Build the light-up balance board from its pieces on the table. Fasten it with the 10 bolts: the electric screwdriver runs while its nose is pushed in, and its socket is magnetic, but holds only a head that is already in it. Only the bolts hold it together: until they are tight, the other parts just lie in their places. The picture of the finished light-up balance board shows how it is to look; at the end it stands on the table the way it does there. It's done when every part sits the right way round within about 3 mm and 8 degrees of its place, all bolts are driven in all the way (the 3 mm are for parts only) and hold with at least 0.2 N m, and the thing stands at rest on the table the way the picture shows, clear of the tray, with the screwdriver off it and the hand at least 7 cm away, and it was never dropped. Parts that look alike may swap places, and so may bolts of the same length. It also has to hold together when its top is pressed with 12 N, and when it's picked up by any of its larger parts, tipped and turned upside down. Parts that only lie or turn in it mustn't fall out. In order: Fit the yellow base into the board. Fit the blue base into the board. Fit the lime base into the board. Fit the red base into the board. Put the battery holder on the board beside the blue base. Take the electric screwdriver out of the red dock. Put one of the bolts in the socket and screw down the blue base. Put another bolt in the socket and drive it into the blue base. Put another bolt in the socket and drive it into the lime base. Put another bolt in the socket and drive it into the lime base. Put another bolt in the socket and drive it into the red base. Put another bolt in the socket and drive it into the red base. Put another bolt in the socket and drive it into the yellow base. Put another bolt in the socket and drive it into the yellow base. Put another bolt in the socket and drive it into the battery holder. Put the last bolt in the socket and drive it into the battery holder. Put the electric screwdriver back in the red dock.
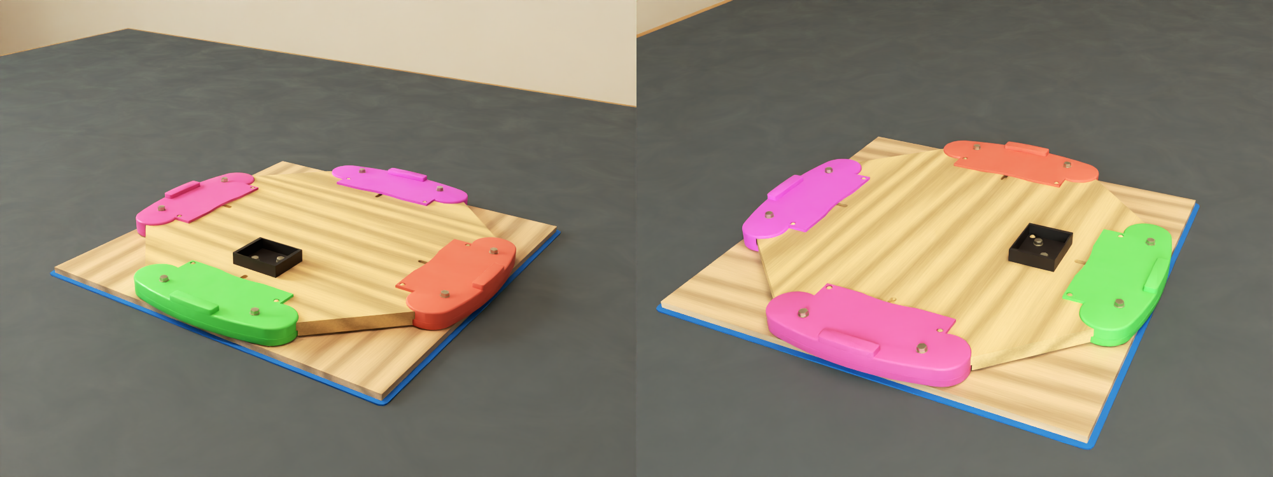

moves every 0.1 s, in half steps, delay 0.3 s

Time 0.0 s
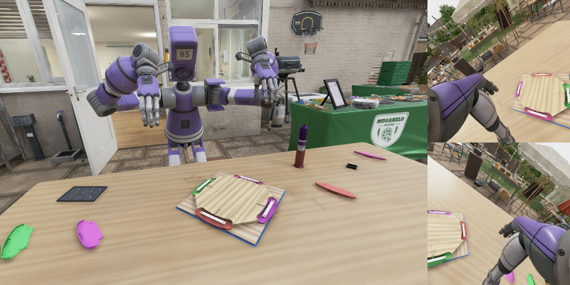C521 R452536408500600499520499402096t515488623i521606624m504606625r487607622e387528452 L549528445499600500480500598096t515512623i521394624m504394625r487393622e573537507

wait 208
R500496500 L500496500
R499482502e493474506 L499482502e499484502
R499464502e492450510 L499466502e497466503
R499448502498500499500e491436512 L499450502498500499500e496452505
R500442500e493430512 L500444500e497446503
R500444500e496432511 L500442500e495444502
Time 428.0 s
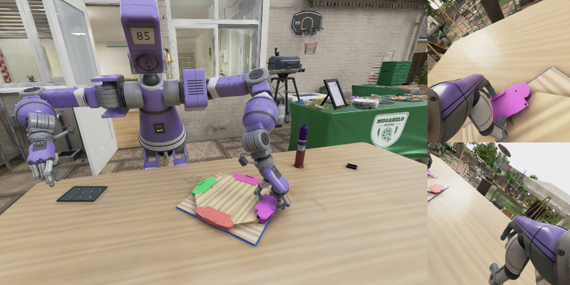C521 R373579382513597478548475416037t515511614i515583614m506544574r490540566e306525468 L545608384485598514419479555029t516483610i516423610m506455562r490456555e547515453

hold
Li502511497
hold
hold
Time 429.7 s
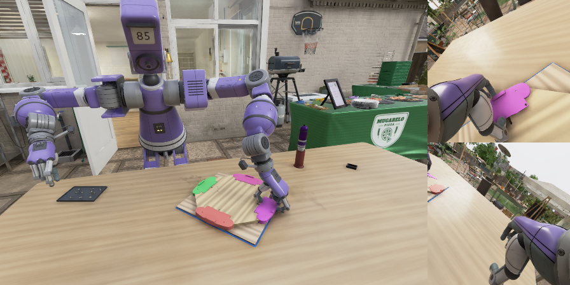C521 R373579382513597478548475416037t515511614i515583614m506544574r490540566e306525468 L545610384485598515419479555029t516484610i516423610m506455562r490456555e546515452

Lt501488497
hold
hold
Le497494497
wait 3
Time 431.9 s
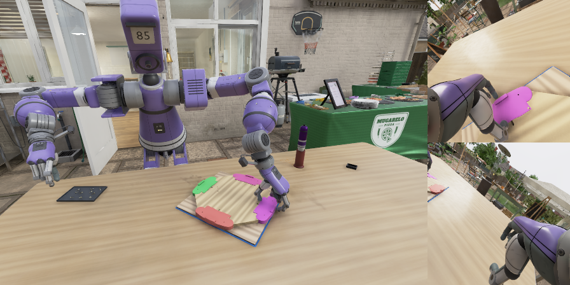C521 R373579382513597478548475416037t515511614i515583614m506544574r490540566e306525468 L546607383487598512419482556036t515488618i515418619m506456563r490457556e546513453

L505506493i500499500r500501504
Lt500501500r500501504
Lm500500502r500501502
L500500500498500499500
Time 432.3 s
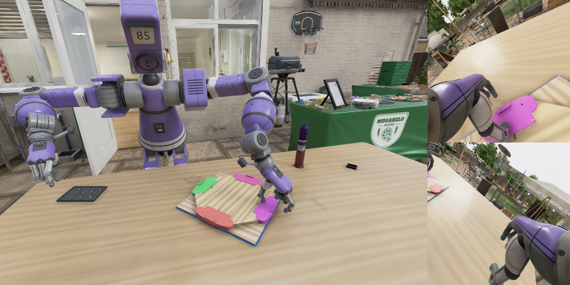C521 R373579382513597478548475416037t515511614i515583614m506544574r490540566e306525468 L548606380495600505418493557041t515491618i515415619m506456572r490459563e546514452

hold
hold
hold
hold
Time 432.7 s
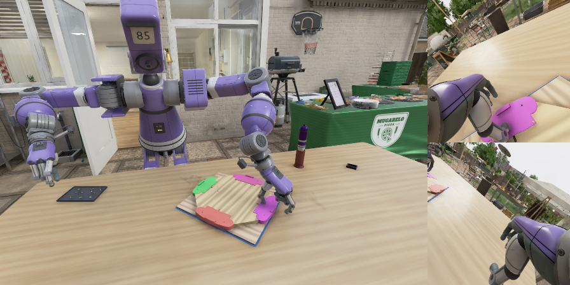C521 R373579382513597478548475416037t515511614i515583614m506544574r490540566e306525468 L548607380495600504418494557041t516492618i515414619m506456574r490460566e546514452

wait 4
L500504500
L500508500
L500508500
L502508501
hold
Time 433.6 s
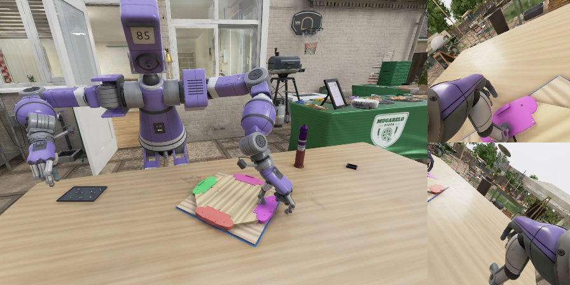C521 R373579382513597478548475416037t515511614i515583614m506544574r490540566e306525468 L549607380495600504418494557042t515492617i515414619m506456575r490460566e546514452

L502506501
hold
Lt500500501
hold
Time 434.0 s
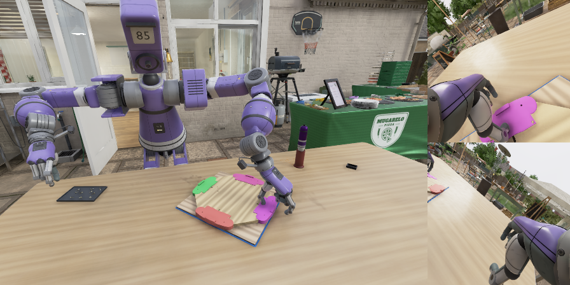C521 R373579382513597478548475416037t515511614i515583614m506544574r490540566e306524468 L549607379495600504418493557042t515492617i515414619m506456575r490460566e546514452

hold
hold
hold
L501506503
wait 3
L500506500
L501506496t500501500
L503506497
L506506502
L504506506t501499499
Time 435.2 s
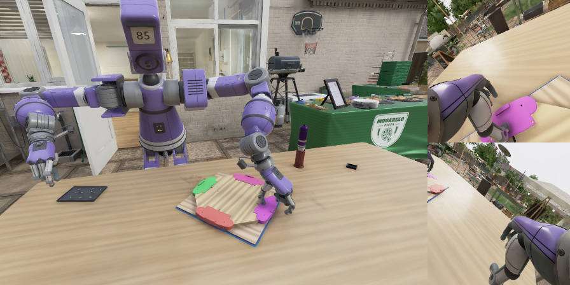C521 R373579382513597478548475416037t515511614i515583614m506544574r490540566e306525468 L549607379495600504418493557042t514492618i515414619m506456575r490460566e546514451

L502506507
L498506506
L494504504
L496504500t499500501
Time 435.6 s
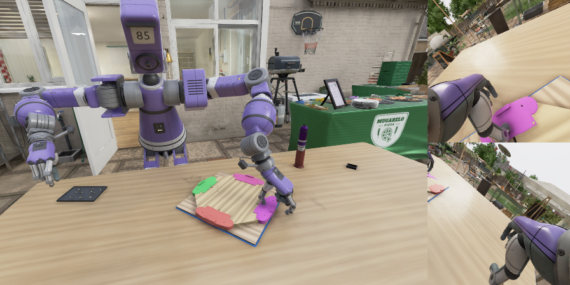C521 R373579382513597478548475416037t515511614i515583614m506544574r490540566e306525468 L549607379495600504418493557042t516493618i515414619m506456575r490460566e546514452

L497504497
L500504496t499501501
L503506497
L504506500t501501500
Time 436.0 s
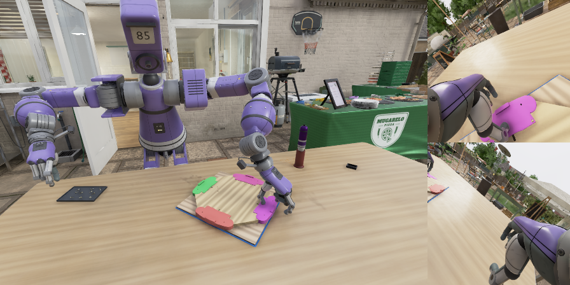C521 R373579382513597478548475416037t515511614i515583614m506544574r490540566e306525468 L548607380495600504418493557041t514491617i515414619m506456575r490460566e546514451

L506506502
L505506504t502500500
hold
L504504501
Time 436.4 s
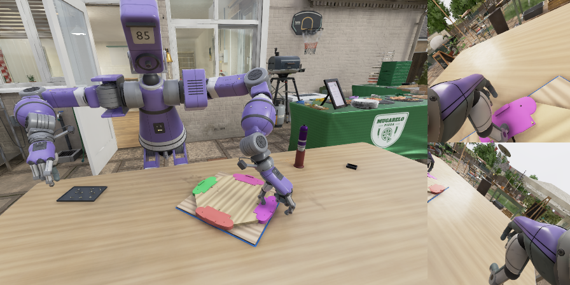C521 R373579382513597478548475416037t515511614i515583614m506544574r490540566e306525468 L549607379495600504418493557042t514493618i515414619m506456575r490460566e546514451

hold
Lt500499500
hold
hold
Lt500498500
hold
hold
Lt499499500
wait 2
